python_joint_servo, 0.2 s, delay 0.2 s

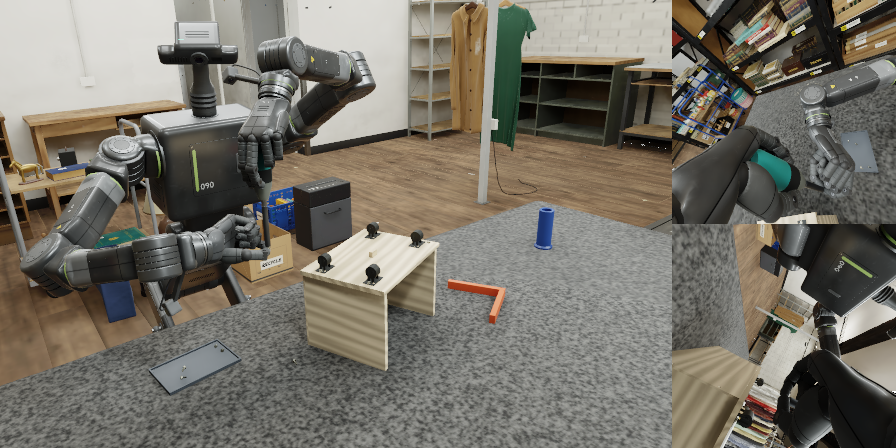R joints 65 40 -46 82 -41 79 26, 522 -88 214, 40 89 -21, -91 41 2, 0, tips 18 40 107, 19 52 108, 7 45 63, -10 43 56, -22 42 51. L joints 128 9 -94 71 111 -64 12, 525 -99 356, -1 1 -100, -60 80 1, 29, tips 15 -20 124, 24 -64 126, 6 -64 125, -10 -43 56, -22 -42 51. Torso joints 211. Base. Camera 1336 -492 600, -77 53 -35, 57 82 -4
right.servo_j([1.130, 0.701, -0.809, 1.424, -0.714, 1.376, 0.461])
right.gripper.move(0.000)
right.move_thumb(0.018, 0.040, 0.107)
right.move_index(0.019, 0.052, 0.108)
right.move_middle(0.007, 0.045, 0.063)
right.move_ring(-0.010, 0.043, 0.056)
right.move_little(-0.022, 0.042, 0.051)
left.servo_j([2.227, 0.150, -1.639, 1.244, 1.937, -1.124, 0.206])
left.gripper.move(0.029)
left.move_thumb(0.015, -0.020, 0.124)
left.move_index(0.024, -0.064, 0.126)
left.move_middle(0.006, -0.064, 0.125)
left.move_ring(-0.010, -0.043, 0.056)
left.move_little(-0.022, -0.042, 0.051)
torso.move(0.211)
base.move(0.000, 0.000, 0.000)

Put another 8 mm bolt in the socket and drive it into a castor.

right.servo_j([1.129, 0.701, -0.809, 1.424, -0.715, 1.376, 0.461])
right.move_thumb(0.018, 0.053, 0.100)
right.move_index(0.022, 0.037, 0.096)
right.move_little(-0.021, 0.042, 0.052)
left.servo_j([2.226, 0.152, -1.641, 1.248, 1.934, -1.121, 0.209])
left.gripper.move(0.014)
left.move_thumb(0.017, -0.047, 0.117)
left.move_index(0.022, -0.050, 0.121)
left.move_middle(0.006, -0.055, 0.122)
left.move_little(-0.021, -0.041, 0.051)
